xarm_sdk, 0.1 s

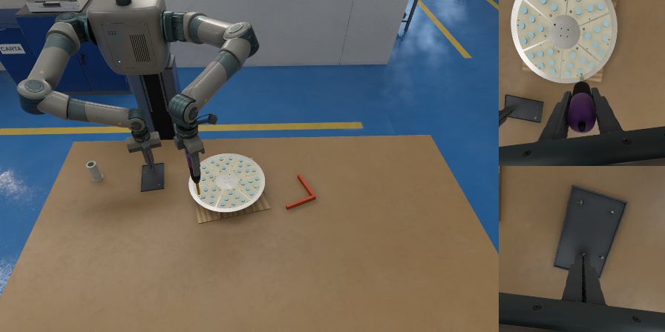R 493 72 28, 0 0 -100, 26 -96 0, 2. L 704 299 235, 0 -1 -100, 88 48 0, 35. Base. Camera 1496 467 1109, -67 2 -74, 3 100 0
right.set_servo_cartesian([493.3, 72.0, 27.7, -180.0, 0.2, 15.2])
right.set_gripper_position(14)
left.set_servo_cartesian([703.8, 299.2, 235.0, 179.9, 0.4, 118.9])
left.set_gripper_position(234)
base.move(0.0, 0.0, 0.0)

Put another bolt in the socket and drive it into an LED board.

right.set_servo_cartesian([493.2, 71.8, 30.8, -179.9, 0.2, 15.2])
right.set_gripper_position(29)
left.set_servo_cartesian([703.8, 299.2, 236.2, 179.9, 0.4, 118.9])
left.set_gripper_position(0)
base.move(0.0, 0.1, 0.0)
